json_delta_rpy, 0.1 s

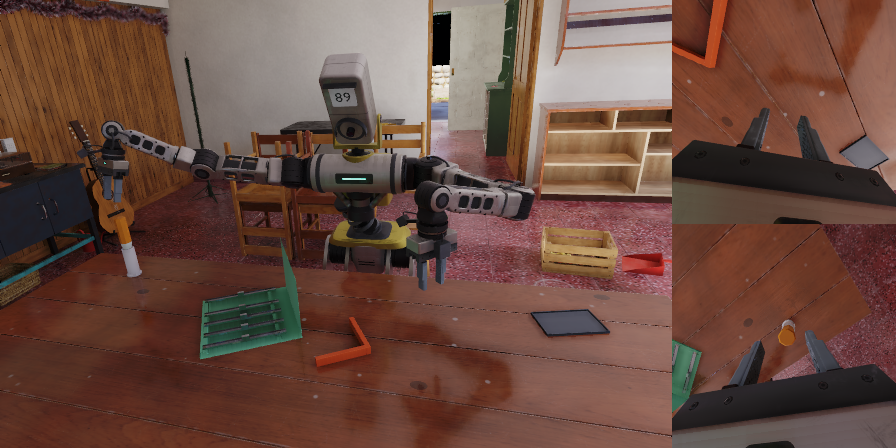R 290 -753 1041, 24 -11 -97, -40 -91 1, 58. L 448 257 910, 0 1 -100, -69 72 1, 40. Base. Camera 1347 304 1417, -89 -27 -37, -26 96 -6

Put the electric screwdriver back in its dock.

{"done": true}
